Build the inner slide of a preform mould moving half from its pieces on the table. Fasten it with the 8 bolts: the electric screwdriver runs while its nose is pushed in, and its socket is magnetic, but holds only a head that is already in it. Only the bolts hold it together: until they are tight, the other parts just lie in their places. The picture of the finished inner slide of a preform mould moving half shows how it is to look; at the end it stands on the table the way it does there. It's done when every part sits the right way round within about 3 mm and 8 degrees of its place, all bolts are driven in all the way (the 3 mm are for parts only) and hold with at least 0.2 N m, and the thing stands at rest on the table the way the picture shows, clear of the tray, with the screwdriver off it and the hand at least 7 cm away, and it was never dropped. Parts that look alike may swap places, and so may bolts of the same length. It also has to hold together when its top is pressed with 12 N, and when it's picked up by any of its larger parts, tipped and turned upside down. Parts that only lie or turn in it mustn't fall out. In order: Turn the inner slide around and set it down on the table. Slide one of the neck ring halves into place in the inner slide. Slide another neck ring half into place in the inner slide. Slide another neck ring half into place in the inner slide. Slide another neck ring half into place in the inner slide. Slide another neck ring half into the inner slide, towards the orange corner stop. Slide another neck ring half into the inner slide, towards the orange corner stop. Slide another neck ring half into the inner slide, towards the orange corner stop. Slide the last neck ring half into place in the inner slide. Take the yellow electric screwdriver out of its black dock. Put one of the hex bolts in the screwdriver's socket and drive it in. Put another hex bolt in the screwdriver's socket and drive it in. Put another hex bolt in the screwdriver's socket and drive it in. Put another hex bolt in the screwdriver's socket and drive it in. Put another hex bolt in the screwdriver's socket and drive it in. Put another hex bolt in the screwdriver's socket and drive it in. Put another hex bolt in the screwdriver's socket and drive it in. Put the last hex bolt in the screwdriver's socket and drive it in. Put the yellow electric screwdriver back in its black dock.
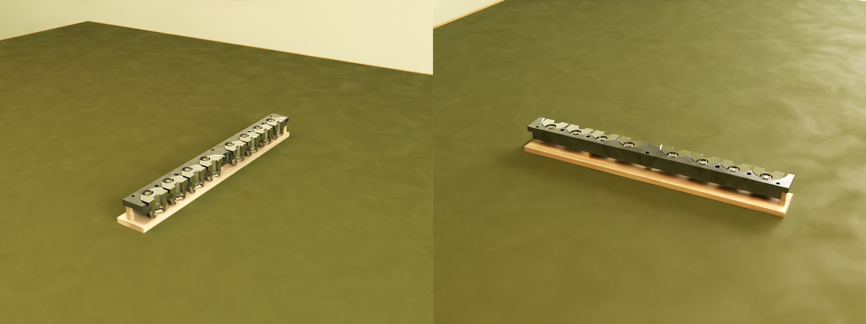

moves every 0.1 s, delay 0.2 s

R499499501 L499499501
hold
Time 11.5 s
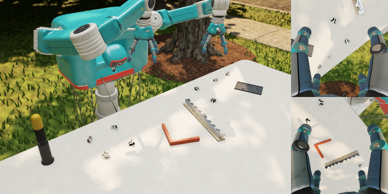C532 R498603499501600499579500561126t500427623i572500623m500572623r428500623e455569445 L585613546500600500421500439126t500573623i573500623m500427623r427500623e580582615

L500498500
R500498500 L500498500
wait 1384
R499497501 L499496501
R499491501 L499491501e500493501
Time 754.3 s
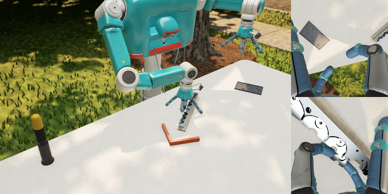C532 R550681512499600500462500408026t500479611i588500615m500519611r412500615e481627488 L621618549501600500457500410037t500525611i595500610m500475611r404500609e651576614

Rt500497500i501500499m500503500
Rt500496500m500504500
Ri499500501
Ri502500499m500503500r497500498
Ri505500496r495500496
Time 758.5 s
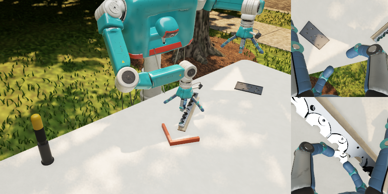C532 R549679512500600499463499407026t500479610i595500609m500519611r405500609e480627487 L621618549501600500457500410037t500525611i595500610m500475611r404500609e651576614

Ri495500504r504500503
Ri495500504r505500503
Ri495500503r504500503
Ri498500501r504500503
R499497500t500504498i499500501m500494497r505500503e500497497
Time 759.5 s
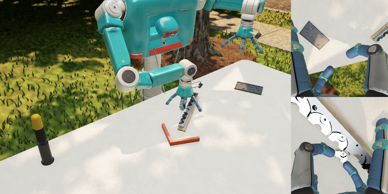C532 R549677511499600499463499407025t500480611i582500619m500519611r417500618e480625486 L621618549501600500457500410037t500525611i595500610m500475611r404500609e651576614

R495497488i498500501m500491495r504500502
R495498491
R497499495
Ri499500500r502500501
hold
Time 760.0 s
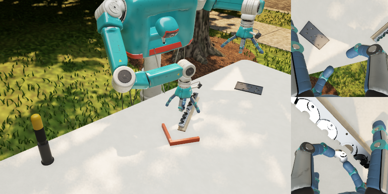C532 R546675506500600499462500408025t500480611i580500620m500519612r423500621e477624483 L621618549501600500457500410037t500525611i595500610m500475611r404500609e651576614

Ri498500501
Ri497500501
hold
Ri497500501
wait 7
R500498500
R502498499
R504497499
R505497498
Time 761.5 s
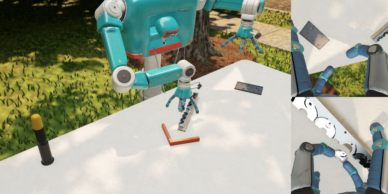C532 R546676506500600499462499408025t500480611i576500622m500519612r425500622e477624483 L621618549501600500457500410037t500525611i595500610m500475611r404500609e651576614

R505497498
R506498499
R506498499
R505498498
R504499498m500491494
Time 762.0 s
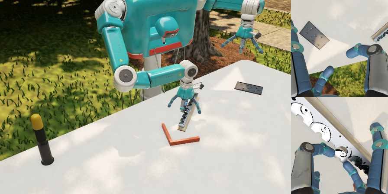C532 R549675504500600499462500408025t500480611i576500622m500519612r425500622e480623484 L621618549501600500457500410037t500525611i595500610m500475611r404500609e651576614

R503500499
R502499500
R501499500
hold
R500500500
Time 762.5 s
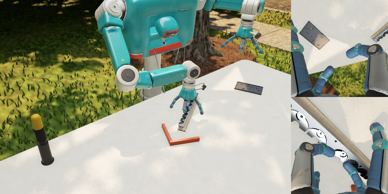C532 R551676504500600499462499408025t500480611i576500622m500519611r425500622e481623484 L621618549501600500457500410037t500525611i595500610m500475611r404500609e651576614

hold
R500500501m500491495
R500500500
R500500500
hold
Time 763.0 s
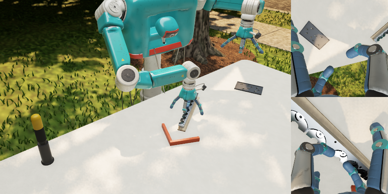C532 R551677504500600499462500408025t500480611i576500622m500519611r425500622e481623484 L621618549501600500457500410037t500525611i595500610m500475611r404500609e651576614

hold
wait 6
R500498500t500510493i502500499m500484489r498500499
Rt500513491m500481486
Rt500506497i501500500m500490495r499500500
Rt500499500i499500500m500501500r501500500
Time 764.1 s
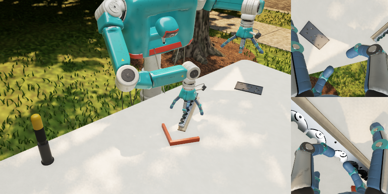C532 R551677504500600499462500408025t500480611i577500621m500519611r424500622e481623484 L621618549501600500457500410037t500525611i595500610m500475611r404500609e651576614

Rt500498500m500502500
Rt500496500m500504500
Rt500496500i502500499m500505500r497500499
Ri507500497r492500496
hold
R499498501i506500497
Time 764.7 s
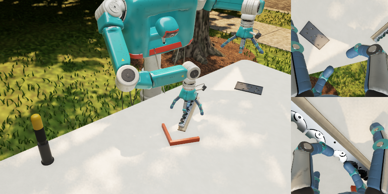C532 R552676503500600499462499408032t500476611i576500621m500522611r423500621e481623484 L621618549501600500457500410037t500525611i595500610m500475611r404500609e651576614

R499495501i509500495m500501500r491500495
R499490500t500499500i510500493m500502500r489500493
R500487500i510500493r490500493
R500486501i508500494r494500495
R499487501
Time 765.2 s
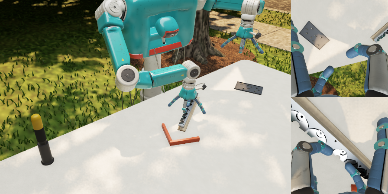C532 R551674503500600499462500408036t500475611i589500614m500525611r410500614e481622483 L621618549501600500457500410037t500525611i595500610m500475611r404500609e651576614

R499490500i503500497r497500497
hold
hold
Ri502500498
Ri502500498
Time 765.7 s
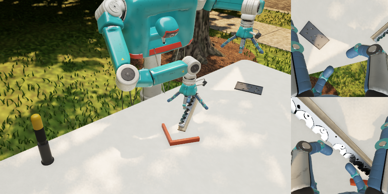C532 R551670503500600499462500408037t500475611i593500611m500526611r408500613e481622483 L621618549501600500457500410037t500525611i595500610m500475611r404500609e651576614

Ri502500498
hold
Ri504500496
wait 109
R501498501 L500499502 B497500507
R505498503500498500500 L502499508500498500500 B491500520
R510497508500496500500 L503498517500496500500 B486500531
R510497511500496500500 L503497519499496500500 B487502529
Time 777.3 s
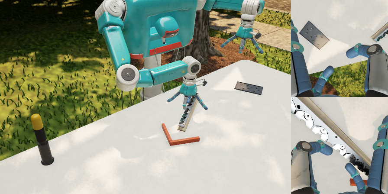C532 R554670506500600500466500406038t500474611i592500612m500526611r409500613e484621483 L621618554500600500461500408037t500525611i595500610m500475611r404500609e649576621

R505499505500499500500 L502498508 B492503518
R499500497500502500500 L502500494501501500500
R494500493500503500500 L500500487501503500500
R493498495500502500500 L498498490500503500500
R493497500500502500500 L496497496
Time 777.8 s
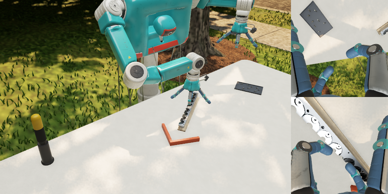C532 R557670513500600499472499404038t500474611i592500612m500526611r409500613e489621486 L621618565500600500467500406037t500525611i595500610m500475611r404500609e644576633

R496498500 L498498497500501500500
R498500498500501500500 L500499496500501500500
R499499499
hold
L498498501
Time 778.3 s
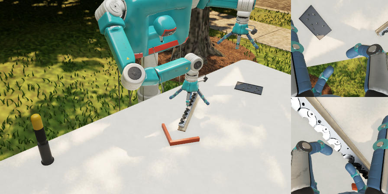C532 R555670511500600500470500405038t500474611i592500612m500526611r409500613e487622485 L620618563500600500465500406037t500525611i595500610m500475611r404500609e644576631

hold
R500499500 L500499500 B500500500
hold
Rt500497503i502500498m500503503r498500499
Rt500487510i496500503m500515510r504500503
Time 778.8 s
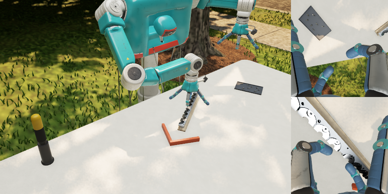C532 R555670512500600500470500405038t500474611i592500612m500526611r409500613e487622485 L620618563500600500465500406037t500525611i595500610m500475611r404500609e644576631

Rt500470514i488500508m500532514r512500508
Rt500462510i483500510m500538510r518500510
Rt500465503i486500507m500533503r516500508
Ri492500503m500521498
Ri499500500
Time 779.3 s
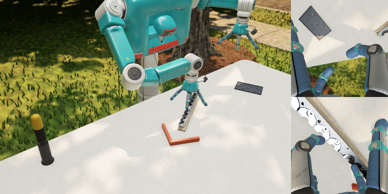C532 R555670512500600500470500405102t500442625i577500622m500558626r421500620e487622485 L620618563500600500465500406037t500525611i595500610m500475611r404500609e644576631

Rt500497499i502500498
Ri504500497
Ri504500497
Ri504500497
Ri504500497
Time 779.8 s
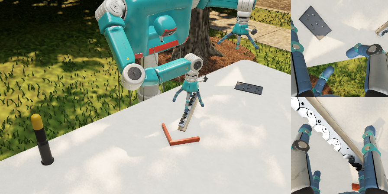C532 R555670512500600500470500405126t500428623i569500626m500573623r427500623e487622485 L620618563500600500465500406037t500525611i595500610m500475611r404500609e644576631

Ri504500497
Ri504500497
Ri504500497
Ri504500497
Ri504500497
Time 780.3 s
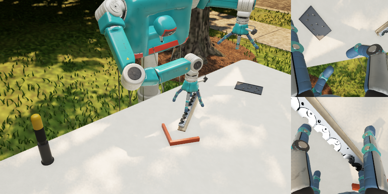C532 R555670512500600500470500405126t500427623i569500626m500573623r427500623e487622485 L620618563500600500465500406037t500525611i595500610m500475611r404500609e644576631

Ri504500497
Ri504500497
Ri504500497
Ri504500497
Ri504500497
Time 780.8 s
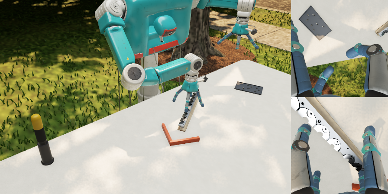C532 R555670512500600500470500405126t500427623i568500626m500573623r427500623e487622485 L620618563500600500465500406037t500525611i595500610m500475611r404500609e644576631

Ri504500497
Ri504500497
Ri505500497
Ri505500497
Ri505500497
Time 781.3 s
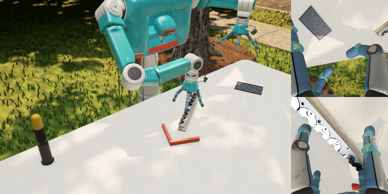C532 R555670512500600500470500405126t500427623i568500626m500573623r427500623e487622485 L620618563500600500465500406037t500525611i595500610m500475611r404500609e644576631

Ri504500497
Ri504500497
Ri504500497
Ri504500497
Ri504500497
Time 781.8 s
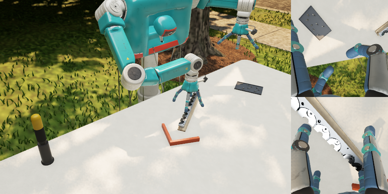C532 R555670512500600500470500405126t500427623i568500626m500573623r427500623e487622485 L620618563500600500465500406037t500525611i595500610m500475611r404500609e644576631

Ri505500497
Ri505500497
Ri505500497
Ri504500497
Ri504500497
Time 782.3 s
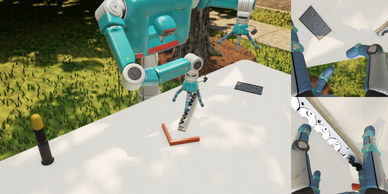C532 R555670512500600500470500405126t500427623i568500626m500573623r427500623e487622485 L620618563500600500465500406037t500525611i595500610m500475611r404500609e644576631

Ri504500497
Ri504500497
Ri504500497
R499492500i505500497 L502500501500496500500
R499484500i505500497 L504504501500491500500
R499473501i505500497 L506506500500487500500
R499463501i504500497e507485489 L508507500500485500500t500499500m500501500
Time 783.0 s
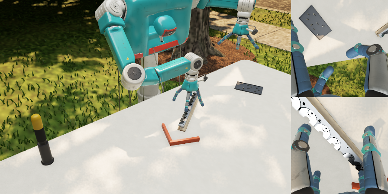C532 R555667512500600499470499405126t500427623i568500626m500573623r427500623e487621484 L621619563500600500471500404037t500525611i595500610m500475611r404500609e644577631

R498460500i504500497e509474482 L510509500500482500500t500497499i501500499m500504499
R497462499i504500497e508468479 L511511500500479500500t500495498i498500501m500507497r501500502
R492469496i504500497e501470479 L511512500500477500500t500493497i495500504m500510495r504500503
R485476492i505500497e492474479 L511512501500477500500t500495498i493500505m500508497r505500504
R475482487i505500497 L511511501500477500500t500502501i502500499m500497502r499500499
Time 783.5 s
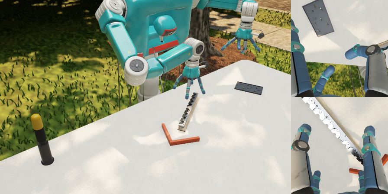C532 R553649511500600499470499405126t500427623i568500626m500573623r427500623e490608475 L627626562500600500506500400027t500521610i592500612m500480609r405500609e644579633

R467486482i505500497e468485480 L511510500500477499500t500503503i505500496m500495504
R460489478i504500497 L511510500500477499500t500503502r497500498
R456489474i504500497e451485482 L511511500500477500500t500500501m500498501r498500498
R455489474i504500497 L511511500500477500500i503500497
R456487475i504500497 L511511500500478500500t500499500i504500496m500501500
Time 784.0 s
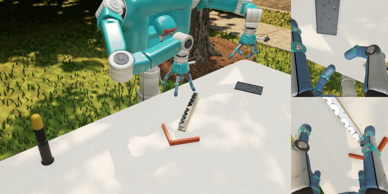C532 R535642500500600499470500405126t500427623i568500626m500573623r427500623e472600465 L633633562500600500548500412029t500521611i592500612m500479611r404500609e643583634

R455487476i504500497 L512512500500478500500i503500497r499500500
R455487475i504500497 L512511500500477499500t500499500i505500496m500502500
R454487475i505500497 L511511500500477499500t500498499i504500496m500503499
R455486475i505500497 L511512500500477500500t500496498i502500498m500506497r505500504
R455487475i505500497 L512512500500477500500t500493497i498500502m500509495r505500504
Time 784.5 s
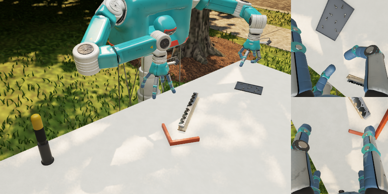C532 R510636486500600500470500405126t500427623i568500626m500573623r427500623e442588462 L640640562500600501580500441026t500520611i593500611m500480611r403500608e642586634

R456488476i504500497 L513511500500477500500t500494497i495500504m500508495r505500504
R456488475i504500497 L512511500500477500500t500495498i495500504m500506497r505500504
R456488474i504500497 L512511500500477499500t500503503i506500495m500496504r496500497
R456490474i504500497 L512512500500478499500i505500496m500494505
R455491474i505500497 L512512500500478500500t500503503i504500496m500495505
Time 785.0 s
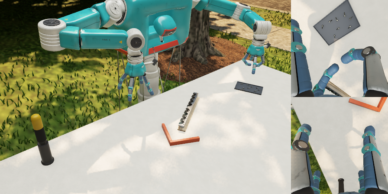C532 R486630472500600500470500405126t500427623i568500626m500573623r427500623e414566473 L647647562499600501598501481011t500513608i589500615m500489607r409500613e641590634

R455489474i505500497 L512512500500477500500t500501501i504500497
R455488474i505500497 L512512500500477500500t500499500m500500501
R455488474i504500497 L512512500500477499500
R454487474i504500497e500465525 L512511500500477499500t500498500m500501500
R454488475i504500497 L511511500500477500500t500499500
